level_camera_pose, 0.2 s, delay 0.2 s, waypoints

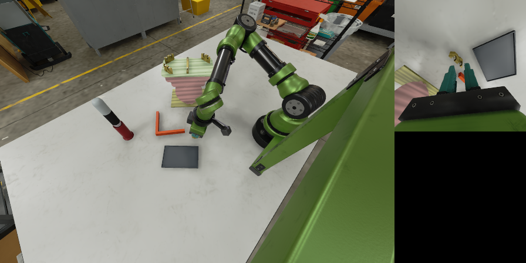R -3 465 277, -15 97 16, -32 10 -94, 22. Camera 1291, 0 86 51, 100 0 0
R499616319485597516468510406022

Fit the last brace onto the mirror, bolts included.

R500616321489599509490508401022
